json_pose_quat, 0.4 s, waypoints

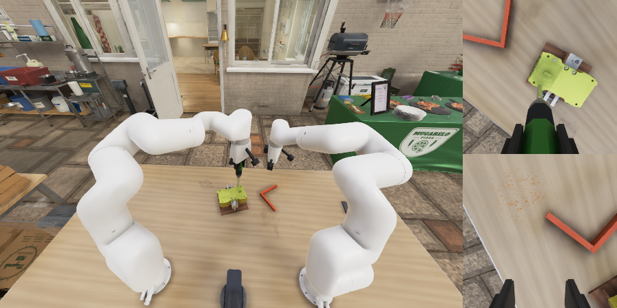R 584 -200 169, 0 -1 -100, -94 35 0, 50. L 470 -9 271, 1 1 -100, -71 70 0, 32. Camera -76 4 816, 75 4 -66, 5 -100 0
{"right": {"position": [0.584, -0.200, 0.169], "rotation": [0.003, 0.569, -0.822, 0.001], "gripper": 0.050}, "left": {"position": [0.470, -0.009, 0.271], "rotation": [0.007, -0.386, 0.923, 0.000], "gripper": 0.032}}

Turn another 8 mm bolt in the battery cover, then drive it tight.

{"left": {"position": [0.466, -0.007, 0.262], "gripper": 0.022}}
